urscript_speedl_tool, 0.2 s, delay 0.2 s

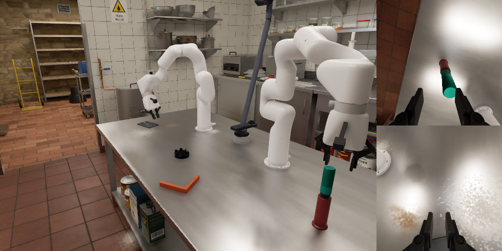R -246 480 1721, 36 87 -34, -83 13 -54, 22. L 443 330 660, 0 100 0, -78 0 63, 56. Camera 584, -1 31 95, 100 2 0

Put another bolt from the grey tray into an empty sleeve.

speedl(in_tool([-0.193, 0.006, -0.075, -0.11, 0.39, 0.14]), a=5) # right
rq_move(191) # right
speedl(in_tool([0.000, 0.000, 0.000, 0.00, 0.00, 0.00]), a=5) # left
rq_move(93) # left
